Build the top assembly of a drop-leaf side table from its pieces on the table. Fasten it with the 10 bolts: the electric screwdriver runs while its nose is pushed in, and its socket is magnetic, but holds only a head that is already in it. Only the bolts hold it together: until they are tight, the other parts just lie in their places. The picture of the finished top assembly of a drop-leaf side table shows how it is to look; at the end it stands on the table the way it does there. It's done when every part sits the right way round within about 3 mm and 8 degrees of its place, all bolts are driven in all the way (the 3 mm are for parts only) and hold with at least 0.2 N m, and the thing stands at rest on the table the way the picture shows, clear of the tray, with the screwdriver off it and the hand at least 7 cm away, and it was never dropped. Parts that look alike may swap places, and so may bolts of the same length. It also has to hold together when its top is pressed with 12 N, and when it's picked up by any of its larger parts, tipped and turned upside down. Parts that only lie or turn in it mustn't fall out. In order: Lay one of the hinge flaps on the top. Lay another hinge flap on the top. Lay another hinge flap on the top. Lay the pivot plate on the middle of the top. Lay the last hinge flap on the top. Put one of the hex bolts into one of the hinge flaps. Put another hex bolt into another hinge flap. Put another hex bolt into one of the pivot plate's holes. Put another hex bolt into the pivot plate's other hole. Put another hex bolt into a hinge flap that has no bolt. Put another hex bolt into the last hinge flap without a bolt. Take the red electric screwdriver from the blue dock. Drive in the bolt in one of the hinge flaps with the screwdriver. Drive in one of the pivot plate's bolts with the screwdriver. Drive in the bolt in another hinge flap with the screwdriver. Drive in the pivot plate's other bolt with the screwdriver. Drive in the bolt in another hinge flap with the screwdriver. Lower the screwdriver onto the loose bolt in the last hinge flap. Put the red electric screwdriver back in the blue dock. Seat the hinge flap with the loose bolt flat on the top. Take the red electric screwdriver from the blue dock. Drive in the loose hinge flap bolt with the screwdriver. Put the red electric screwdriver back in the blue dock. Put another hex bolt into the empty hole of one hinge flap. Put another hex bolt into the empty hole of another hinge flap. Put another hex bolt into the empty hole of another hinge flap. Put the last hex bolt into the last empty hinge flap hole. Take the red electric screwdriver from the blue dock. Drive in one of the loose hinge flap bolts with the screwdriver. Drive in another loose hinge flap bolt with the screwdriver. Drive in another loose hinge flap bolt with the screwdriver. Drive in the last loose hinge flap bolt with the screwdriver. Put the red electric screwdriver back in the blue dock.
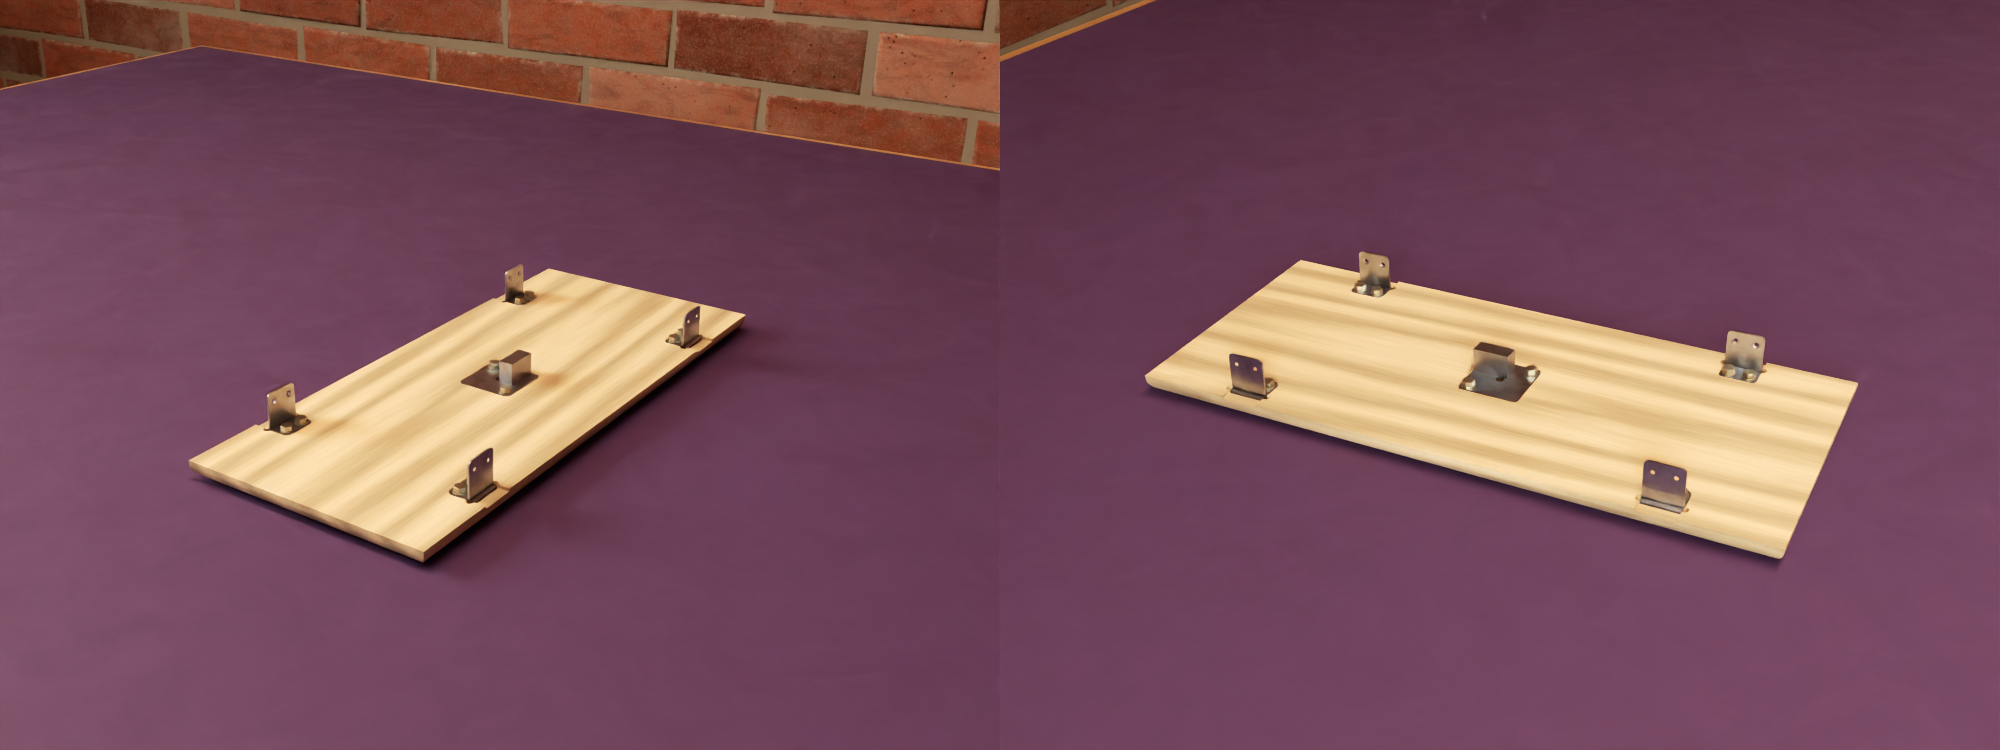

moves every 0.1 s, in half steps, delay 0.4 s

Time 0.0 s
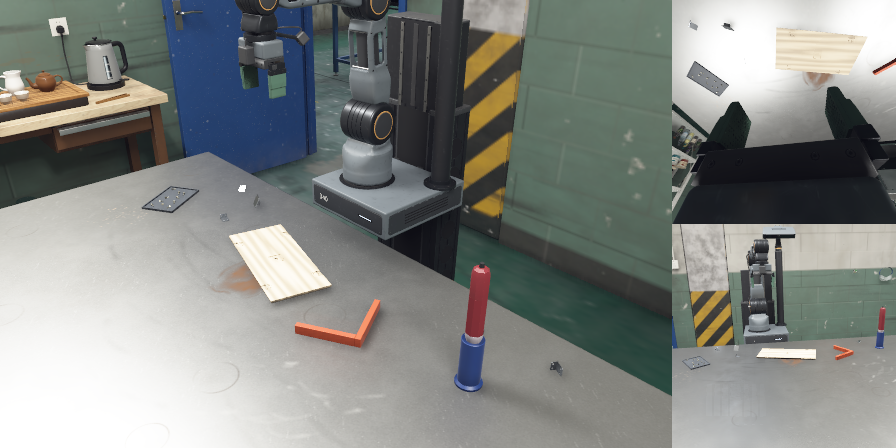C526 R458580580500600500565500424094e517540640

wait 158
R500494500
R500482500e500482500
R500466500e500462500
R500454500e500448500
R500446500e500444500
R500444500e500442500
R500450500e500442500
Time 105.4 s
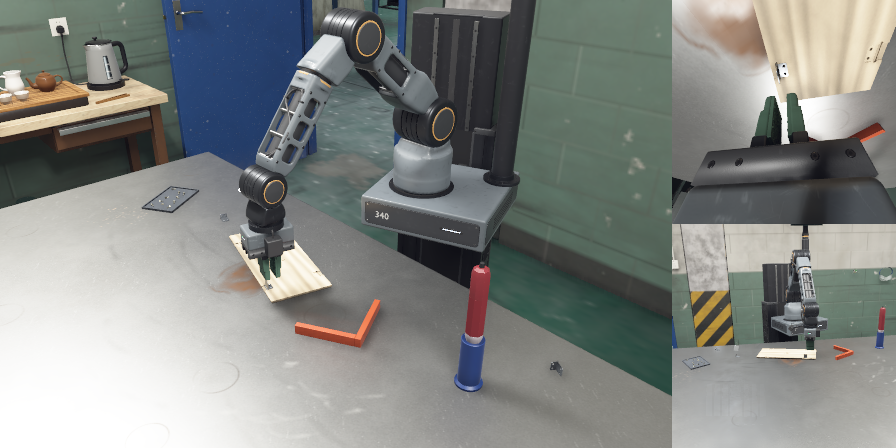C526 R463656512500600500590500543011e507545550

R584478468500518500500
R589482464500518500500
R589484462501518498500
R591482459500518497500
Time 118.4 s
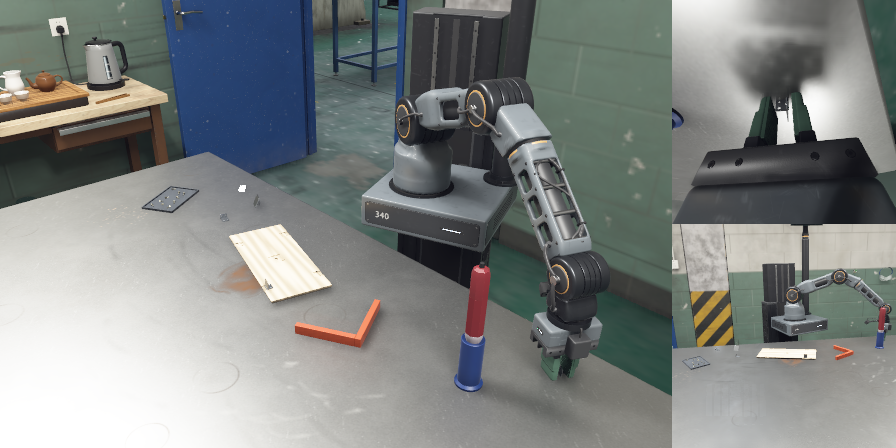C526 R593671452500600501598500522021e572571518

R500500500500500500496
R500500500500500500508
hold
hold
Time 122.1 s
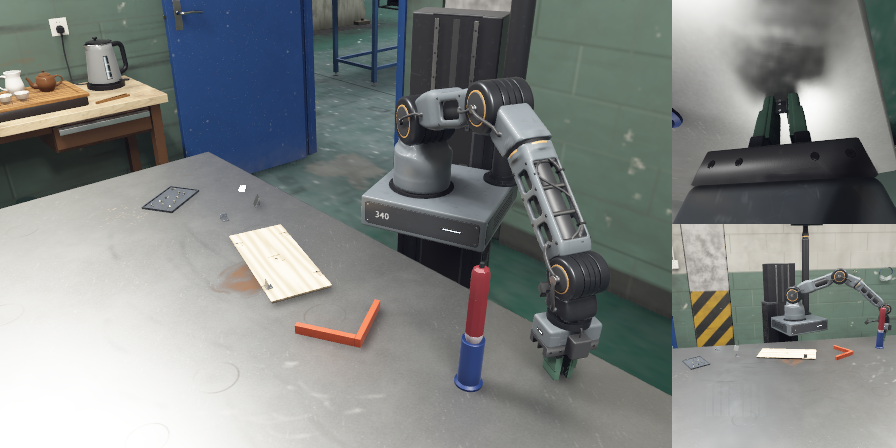C526 R594669452500600500598500522014e573570518

R540518499500544500500
R524520499500528500500
R508516499500512500500
R500510500
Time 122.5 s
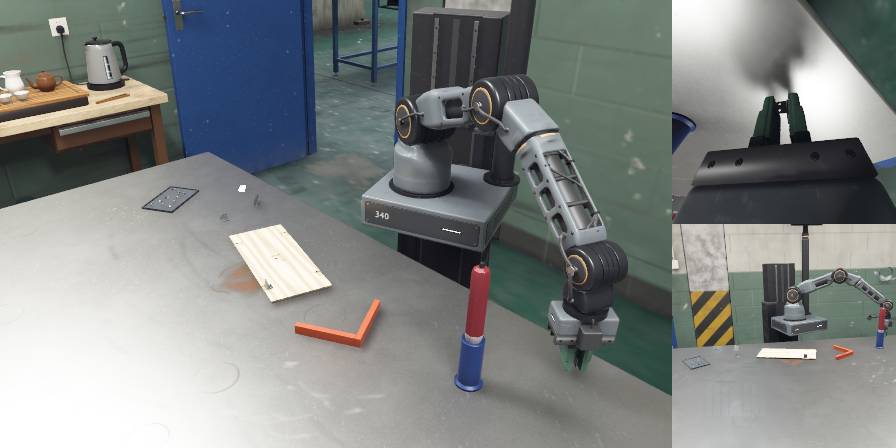C526 R602665452500600500599500488014e577572519

hold
hold
hold
hold
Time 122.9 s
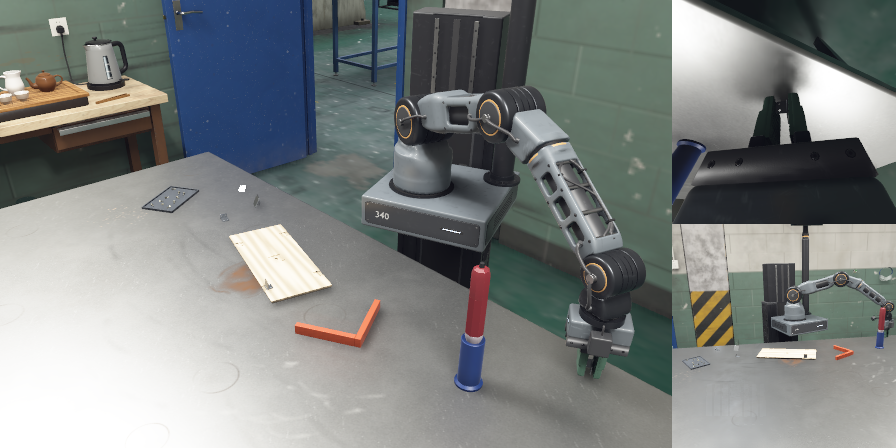C526 R606669452499600500596501471014e579576518

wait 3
R499502502
hold
R497504500
R498506499
R500508500
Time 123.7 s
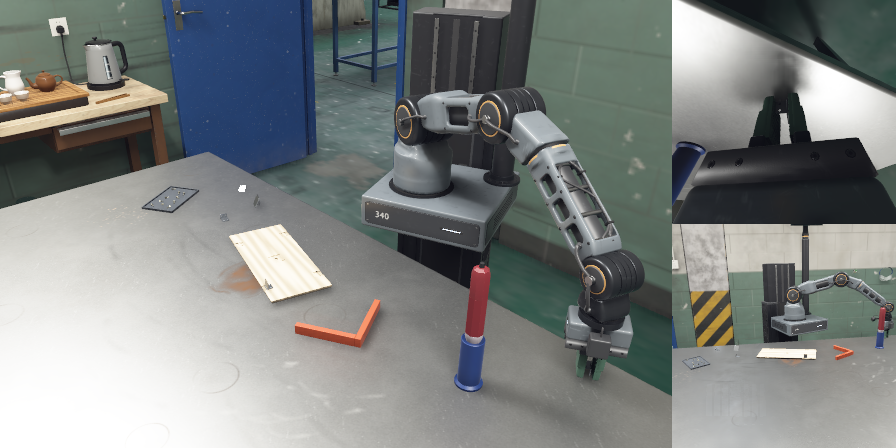C526 R606670452499600500596501471014e579576518

R500508500
R500500500
hold
hold
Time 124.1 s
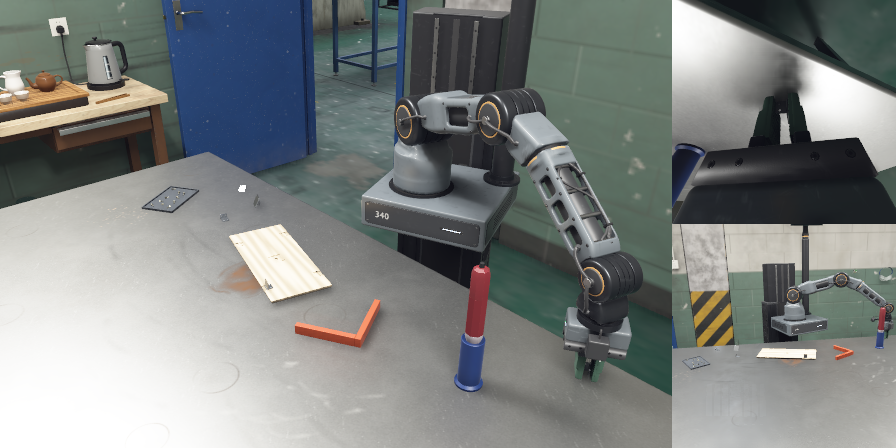C526 R606671452499600500596501471014e579576518

hold
hold
hold
hold
hold
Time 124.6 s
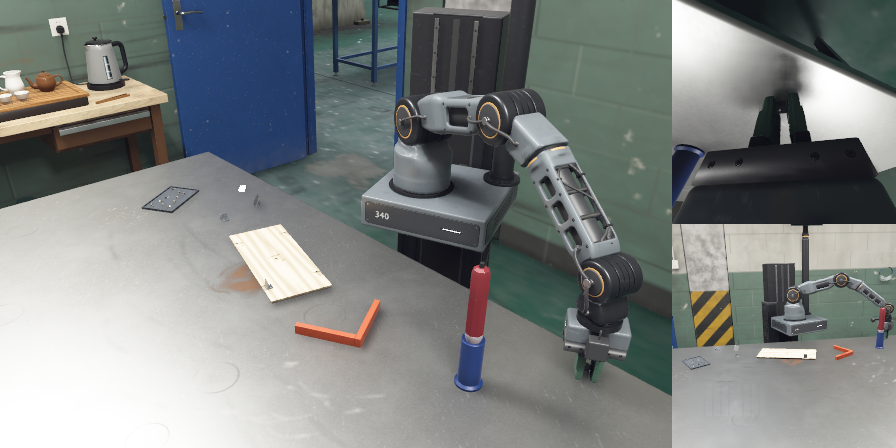C526 R606671452499600500596501471014e579576518

hold
hold
hold
R500500500500500500507
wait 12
R500494500
R500484500
R500478500500486500500
R502480501497464500500
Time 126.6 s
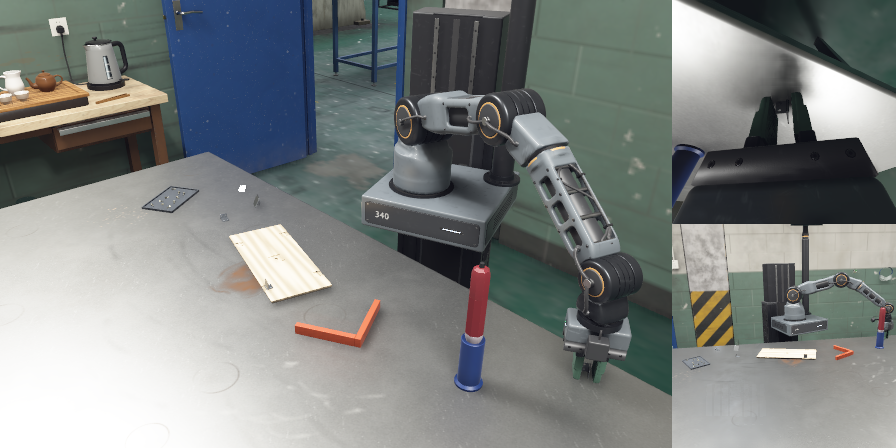C526 R606671452499600500596501471021e579576518

R502484501497446500500
R502486501497436500500
R502490501497432500500
R502492501496432499500
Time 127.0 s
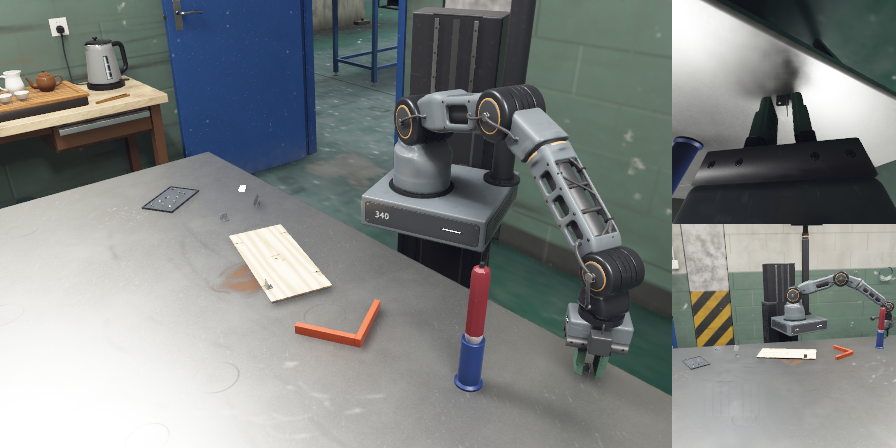C526 R606667452499600499599501483021e578574519

R499494502496432499500
R499494502497432497500
R502492501497432497500
R502494501497430497500
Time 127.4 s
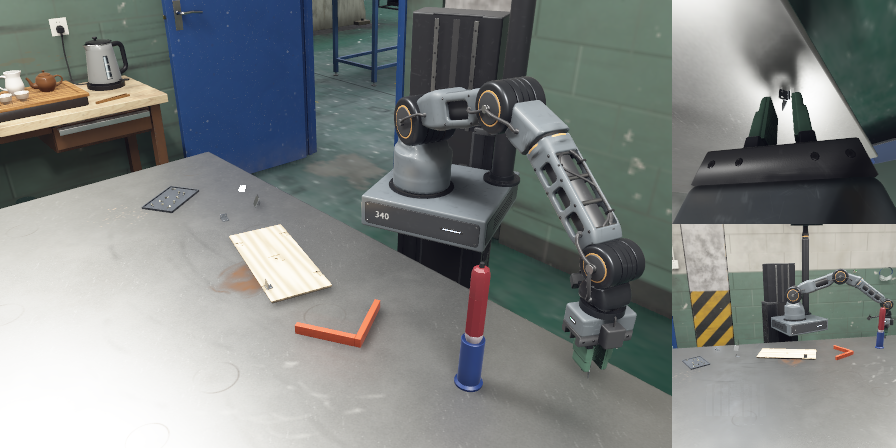C526 R606665452501600497595500532021e578571520

R502496501497432497500
R502496501498432496497
R502494504498430496496
R502494504500430497508
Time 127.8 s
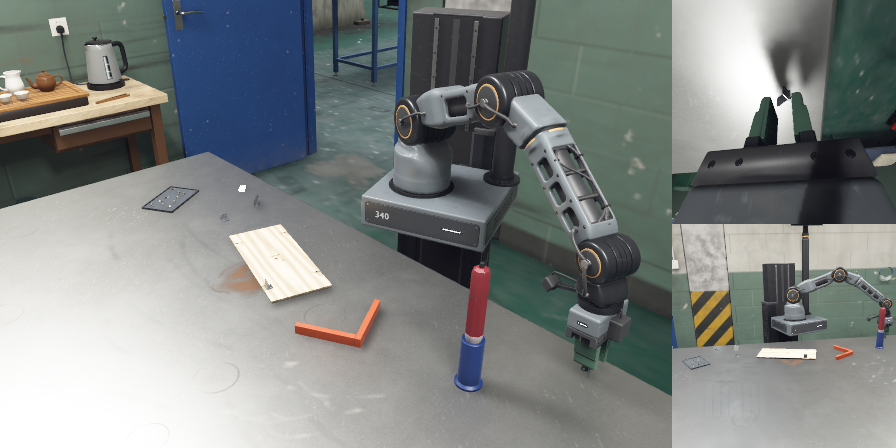C526 R607663452504600496567500575021e577568521

R502494504500432497500
R502496504501432496497
R502494504501432496500
R503496503501432496500
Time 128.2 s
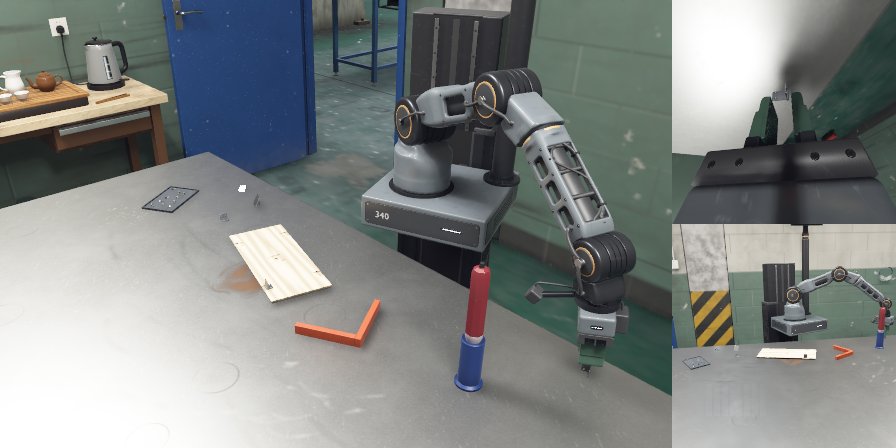C526 R607663452508600498527500596020e576568521

R500496503501432496500
R499496504501432496500
R499494504503432497500
R499494504503430497500
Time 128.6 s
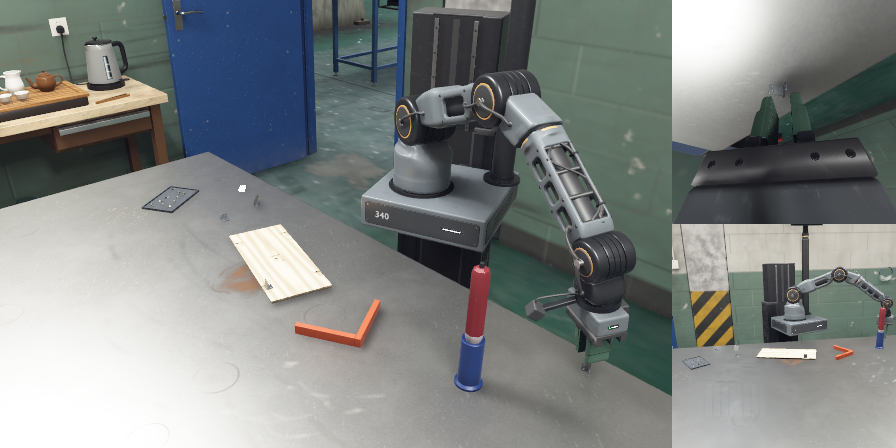C526 R608661453511599504477499597019e576568520

R499496504503434497500
R499498504503440497500
R500498503501452498503
R502498501500468500500
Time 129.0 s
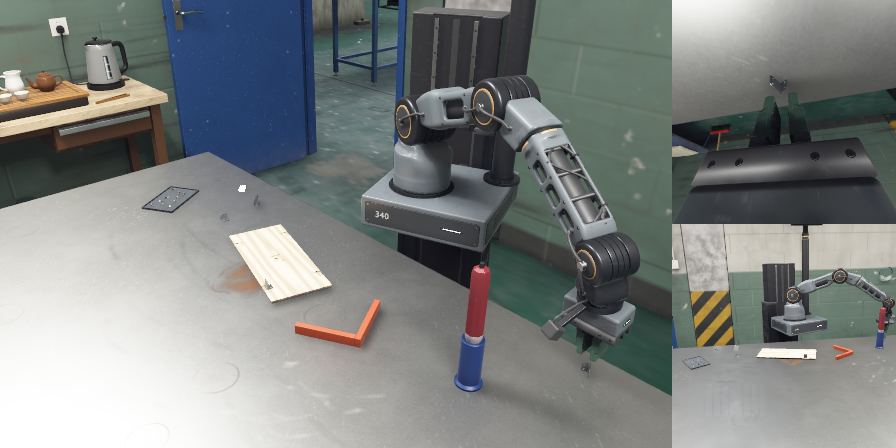C526 R608660454510599511432499573014e576571519

R500498500502484501500
hold
R500500500500500500503
R499500502498500499497
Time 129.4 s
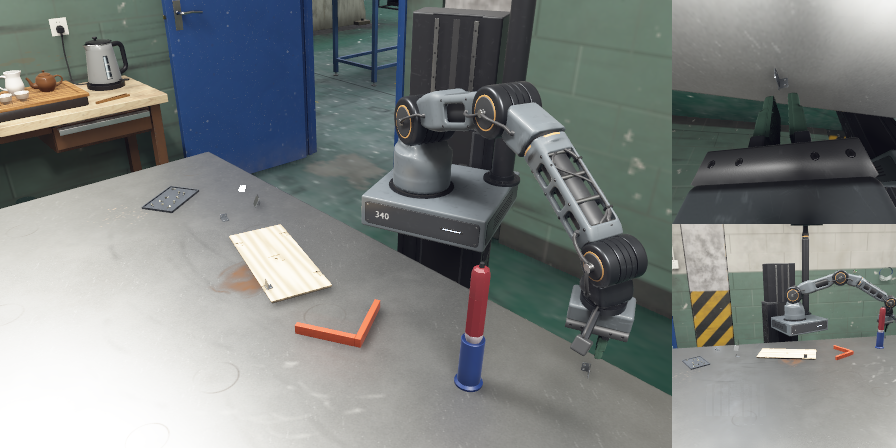C526 R608660455506599516408499538014e577573518

hold
R500500500
hold
hold
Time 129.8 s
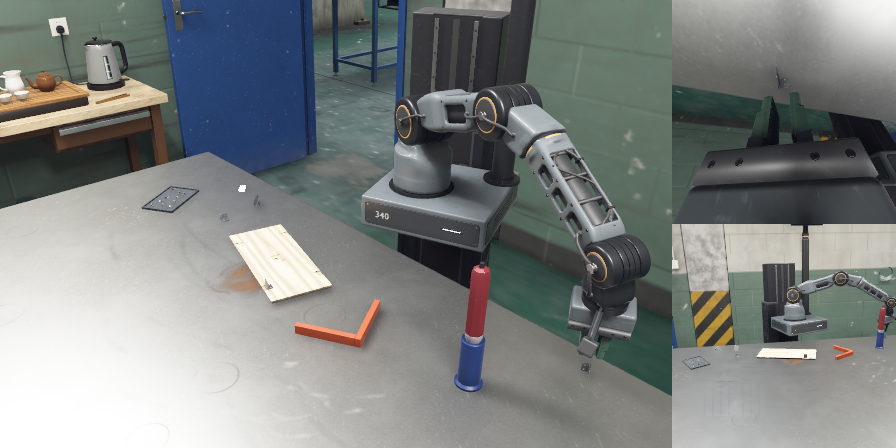C526 R608660455506598516407499536017e577574518

hold
hold
R500500500500500500503
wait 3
R500500500500500500503
R500500500500500500497
hold
hold
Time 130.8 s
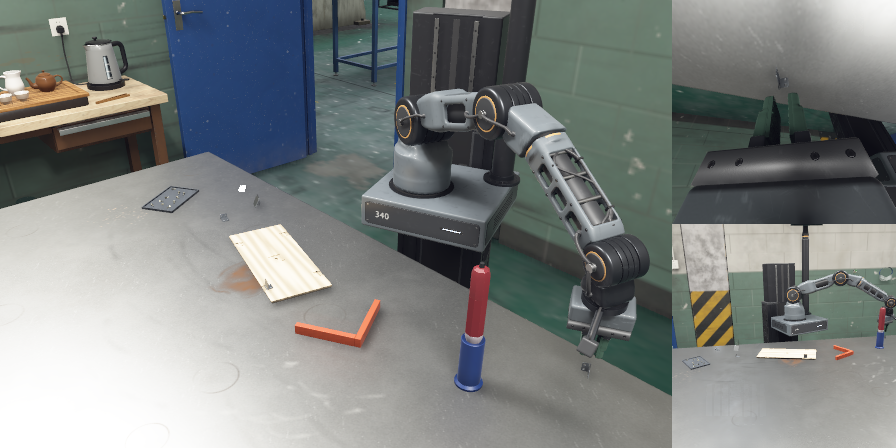C526 R608660455506599516407499536017e577574518

hold
hold
hold
hold
hold
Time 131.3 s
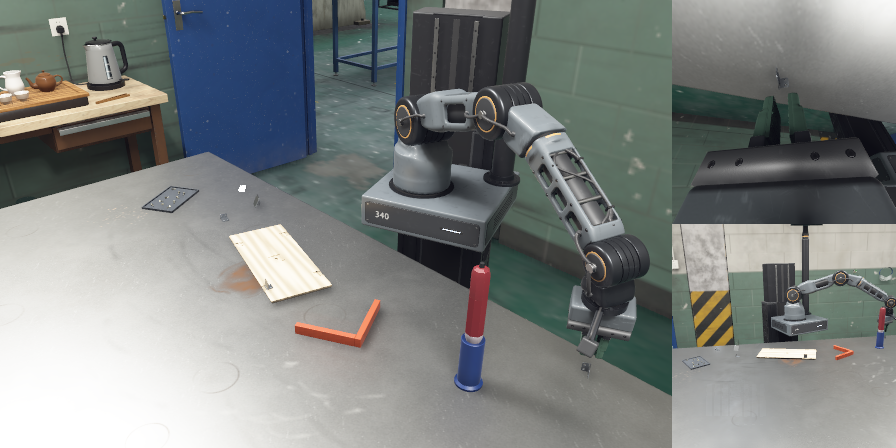C526 R608660455506599516407499536014e577574518

R500498500500500500503
hold
hold
R500500500500500500497
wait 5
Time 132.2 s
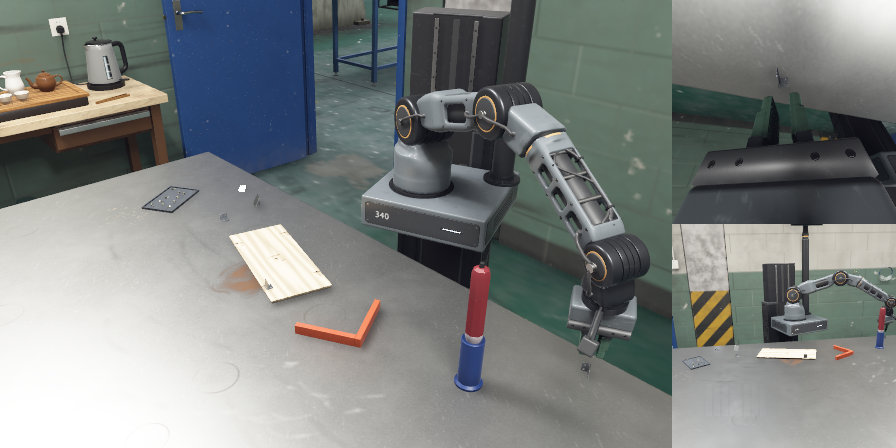C526 R608660455506599516407499536017e577574518

hold
hold
R500500500500500500503
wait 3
R499500502500500500497
hold
hold
R500500500500500500496
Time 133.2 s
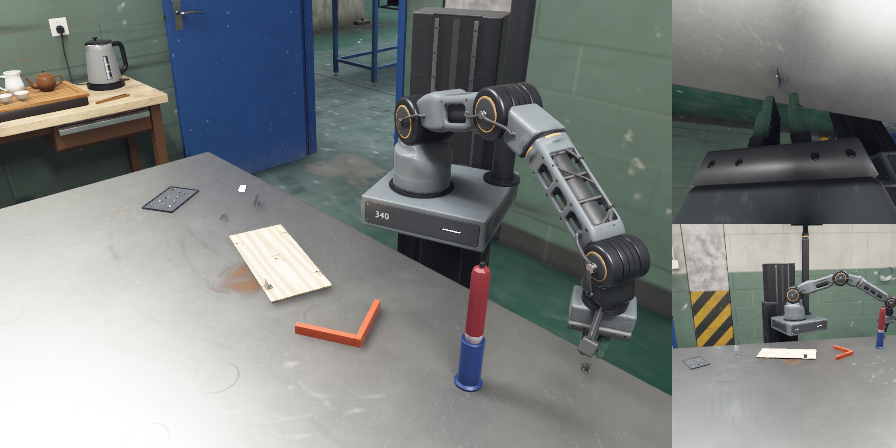C526 R608660455506599516407499536017e577574518

hold
hold
hold
hold
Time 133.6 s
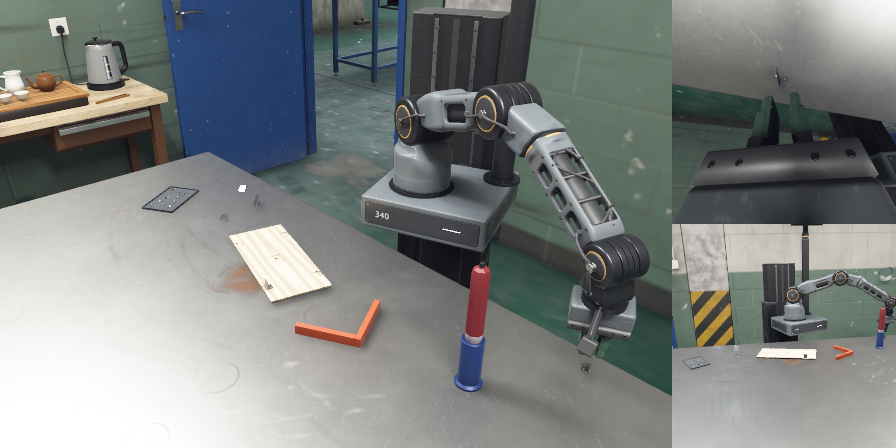C526 R608660455506599516407499536013e577573518

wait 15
R498500499
R498504493
R496512486
R493524474
R491534461500498500500
R491536464
R494532479
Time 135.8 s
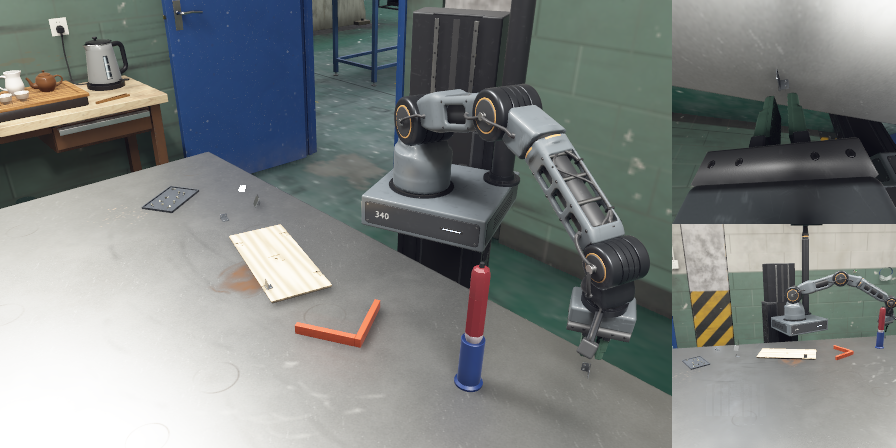C526 R608661453506599516407499536013e577576517

R498522493
R500514497500500500500
hold
hold
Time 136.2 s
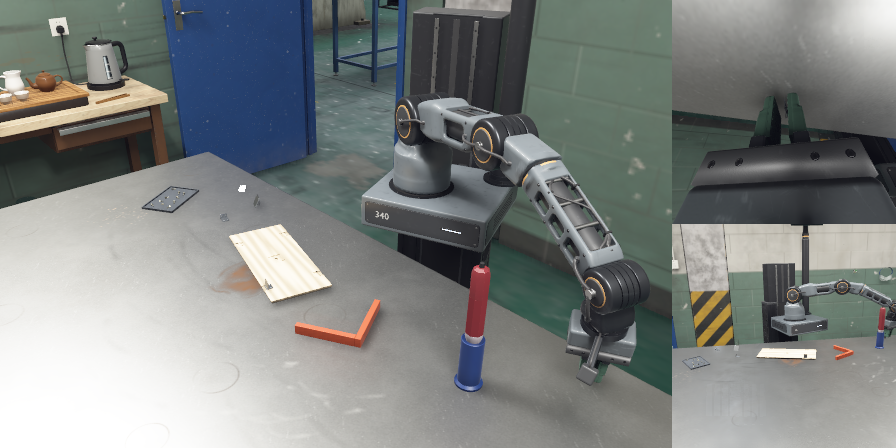C526 R606667447505598517406499535013e576587514

R500500500500500500487
hold
hold
hold
